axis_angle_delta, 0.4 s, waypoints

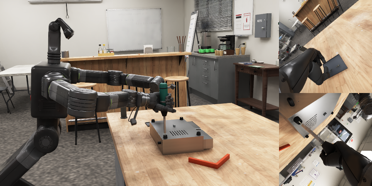R 573 -313 988, 86 -50 -9, 48 85 -20, 0, tips 37 64 103, 19 34 73, 6 33 73, -9 28 70, -20 27 70. L 586 181 837, 0 0 -100, 5 -100 0, 4, tips 17 -33 106, 18 -61 108, 6 -44 74, -10 -40 66, -21 -39 60. Base. Camera 179 -1571 1303, 17 97 -19, 98 -18 -4

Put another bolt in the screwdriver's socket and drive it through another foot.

right position: 0.1 0.0 -0.2; rotation: 0.54 0.84 -0.01 0.4; thumb: -0.3 1.1 -0.7; index: 0.1 1.0 -2.1; middle: 0.0 1.2 -2.0; ring: -0.2 1.4 -2.2; little: -0.3 1.4 -2.2
left position: 0.0 0.0 0.0; gripper: 0.4; thumb: 0.0 0.0 0.0; index: 0.0 0.0 0.0; middle: 0.0 0.0 0.0; ring: 0.0 0.1 -0.1; little: 0.0 0.0 -0.1
base: 0.0 0.0 0.0
